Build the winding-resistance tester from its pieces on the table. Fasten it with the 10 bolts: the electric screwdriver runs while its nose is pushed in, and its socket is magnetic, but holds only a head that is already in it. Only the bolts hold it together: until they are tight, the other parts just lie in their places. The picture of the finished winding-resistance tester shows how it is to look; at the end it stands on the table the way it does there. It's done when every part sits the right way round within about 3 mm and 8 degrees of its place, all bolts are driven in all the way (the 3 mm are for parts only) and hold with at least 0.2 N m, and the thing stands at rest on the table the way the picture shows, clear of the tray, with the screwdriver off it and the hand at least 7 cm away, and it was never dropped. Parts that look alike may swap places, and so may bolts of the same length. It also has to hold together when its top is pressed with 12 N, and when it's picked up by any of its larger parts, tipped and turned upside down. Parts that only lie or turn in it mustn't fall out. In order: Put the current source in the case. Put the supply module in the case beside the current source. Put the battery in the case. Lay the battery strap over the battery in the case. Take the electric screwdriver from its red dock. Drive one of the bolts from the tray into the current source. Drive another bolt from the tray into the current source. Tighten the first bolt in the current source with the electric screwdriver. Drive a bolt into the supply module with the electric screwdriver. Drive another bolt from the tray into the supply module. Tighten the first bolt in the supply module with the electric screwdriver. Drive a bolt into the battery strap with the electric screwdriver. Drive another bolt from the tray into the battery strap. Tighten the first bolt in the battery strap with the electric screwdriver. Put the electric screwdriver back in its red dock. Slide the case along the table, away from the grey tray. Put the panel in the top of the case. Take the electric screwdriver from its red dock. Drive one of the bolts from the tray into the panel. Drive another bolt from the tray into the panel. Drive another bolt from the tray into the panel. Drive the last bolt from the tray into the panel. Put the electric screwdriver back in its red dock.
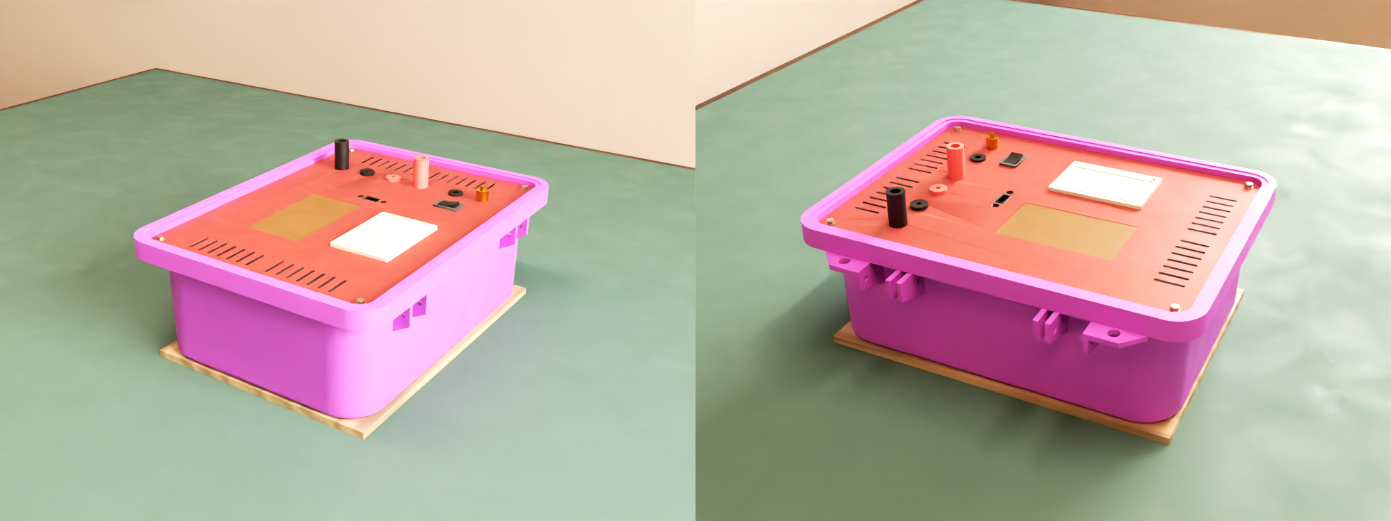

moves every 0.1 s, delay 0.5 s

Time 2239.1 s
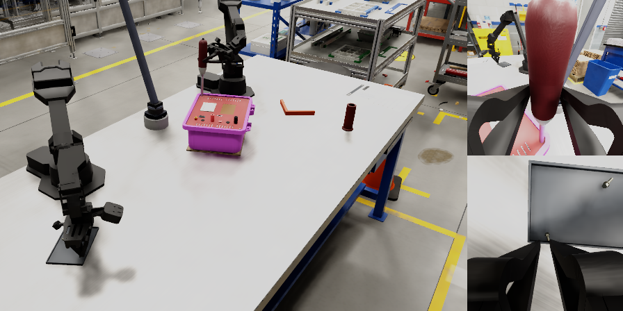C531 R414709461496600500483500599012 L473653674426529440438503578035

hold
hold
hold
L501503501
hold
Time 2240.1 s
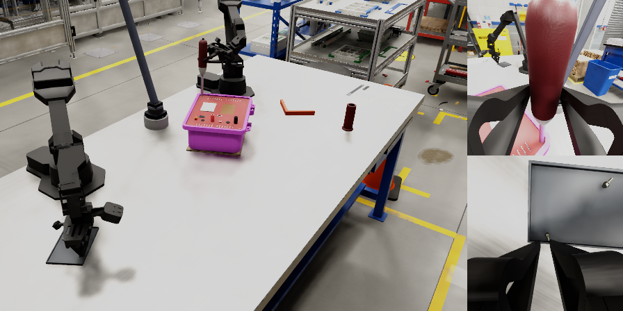C531 R414709461496600500483500599012 L473653674426529440438503578035

L502506501
hold
hold
hold
hold
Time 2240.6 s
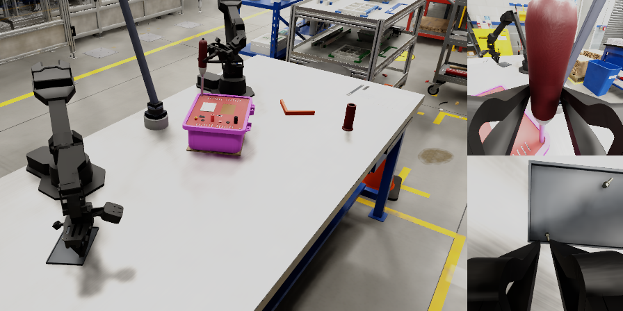C531 R414709461496600500483500599012 L473653674425528440438503578035

hold
hold
hold
hold
hold
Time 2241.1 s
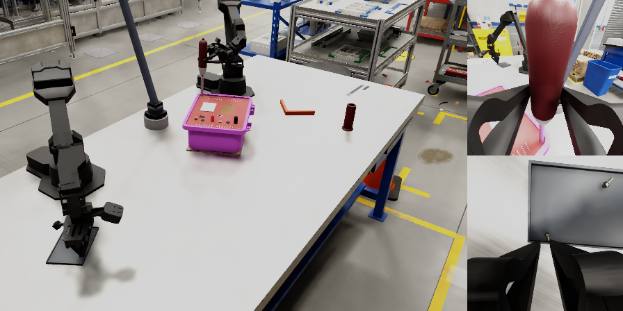C531 R414709461496600500483500599012 L473653674425528440438504578035

hold
hold
hold
hold
hold
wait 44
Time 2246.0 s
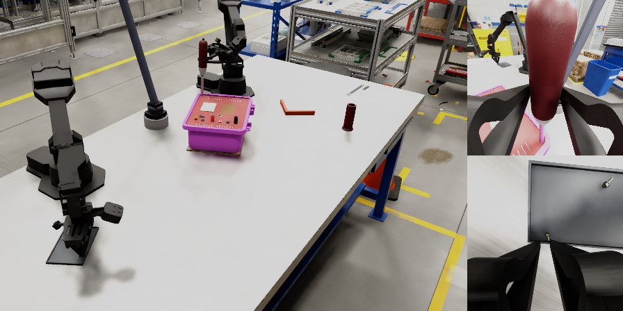C531 R414709461496600500483500599012 L473653674425528440438503578035

hold
hold
hold
hold
hold
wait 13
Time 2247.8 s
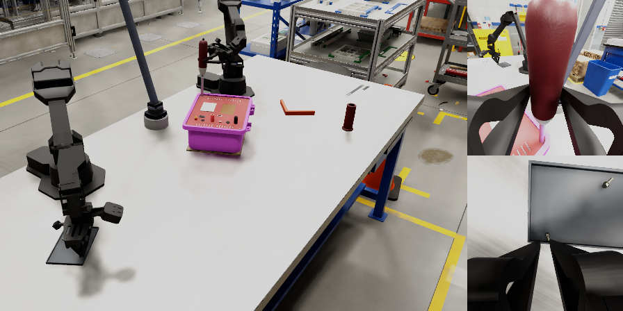C531 R414709461496600500483500599012 L473654674425528440438503578035

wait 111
L501502499
L501498498
L500494495
L500491494
L499490493
hold
hold
hold
hold
hold
hold
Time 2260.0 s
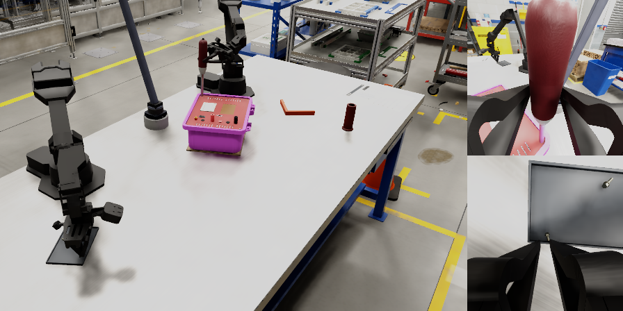C531 R414709461496600500483500599012 L473653673426530440438502578035

hold
L501490497
L500487498497500500500
L500484498496500500500
L500481498495500501500
L500479498
L500475498
L501472498
L501470498
L501471498495499501500
L501471498
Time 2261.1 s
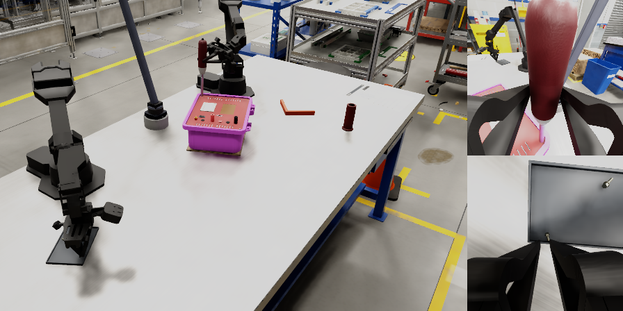C531 R414709461496600500483500599012 L473653673426531441438502578035

L501473498
L501476498
hold
hold
hold
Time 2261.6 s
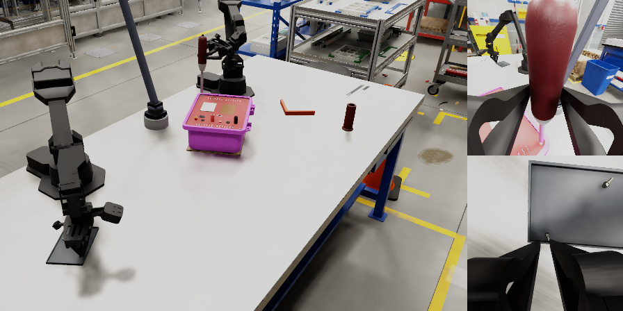C531 R414709461496600500483500599012 L473649673426530441438502578035

hold
hold
hold
hold
hold
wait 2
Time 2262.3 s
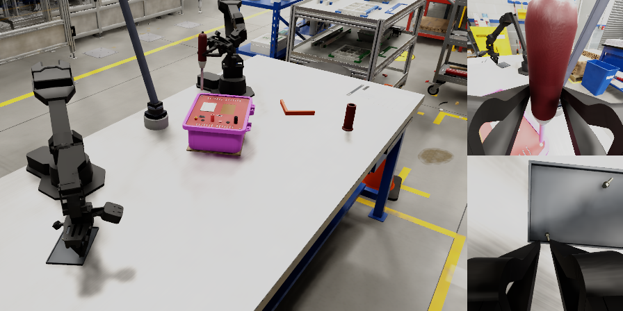C531 R414709461496600500483500599012 L473646673426530440438502579035

hold
hold
hold
hold
hold
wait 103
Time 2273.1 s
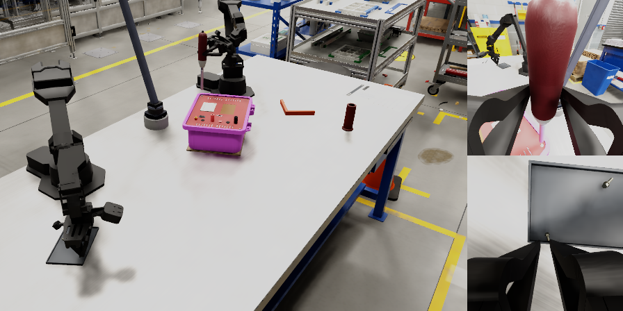C531 R414709461496600500483500599012 L473645673426530440438503578035

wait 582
R499494497
R496496497
R492497497 L500488499
R489498497
R489497497
R491496497 L501488499
hold
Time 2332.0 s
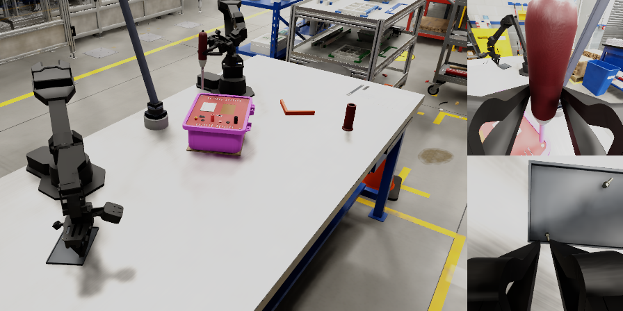C531 R414709461496600500483500599012 L473645673426530440438503578035

R497493497
hold
hold
hold
hold
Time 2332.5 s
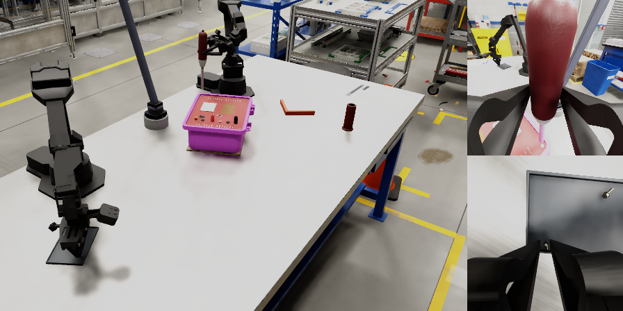C531 R411711461496600500483500599012 L473645673426530440438503578035

hold
hold
R500493497
R501497498
R502501499
R502501499
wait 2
R502498499
hold
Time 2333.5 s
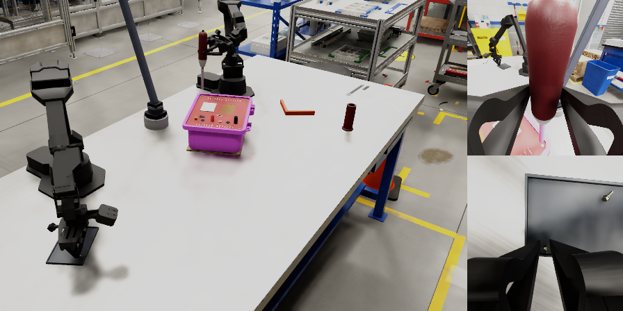C531 R411712462496600500483500599012 L473645673426530440438503578035

hold
hold
hold
hold
R503497499
R503496499
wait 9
R504497499
hold
hold
hold
hold
hold
hold
hold
hold
R504497499499500500488
hold
hold
hold
hold
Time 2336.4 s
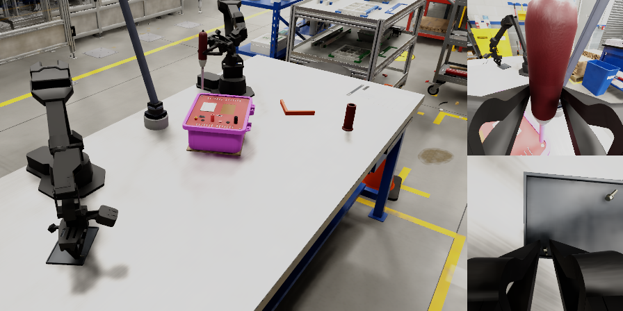C531 R411713462497600499484501599012 L473645673426530440438503578035

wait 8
R503496498
R501492497498500499500
R497489496
R494488497
R491487498
R488487498
R486489500
R487492500
R489493500
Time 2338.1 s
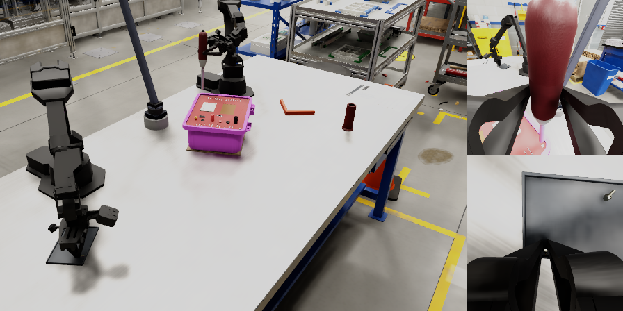C531 R411713462496600499483500599006 L473645673426530440438503578035

R493494499
R496493498496500498500
R498493497
hold
hold
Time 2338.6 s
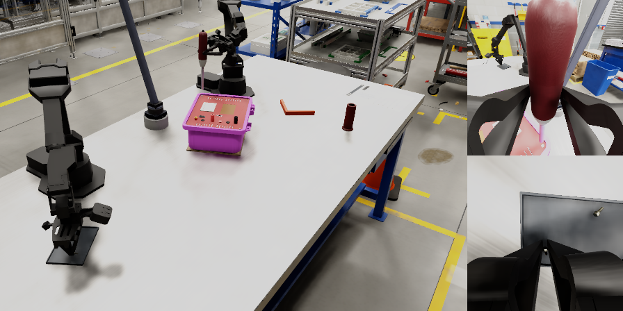C531 R406712463496600500484500599006 L473645673426530440438503578035

hold
hold
hold
hold
R499491496498500499515
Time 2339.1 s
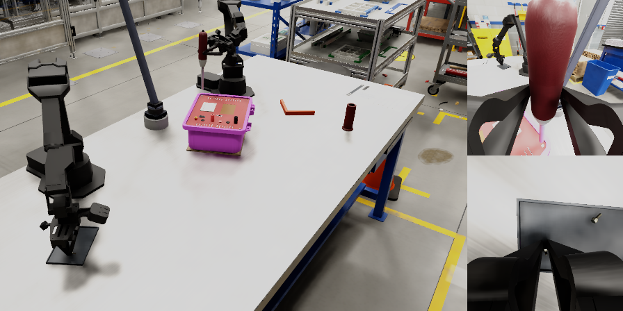C531 R405713464497600499483501599006 L473645673426530440438503578035

R499491496498500499507
hold
R500491495497501499500
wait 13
R501488493497500499500
R503485492496499499500
R506482492496496499500
R509480492496493498497
R513480493497489498507
R515481495498488499500
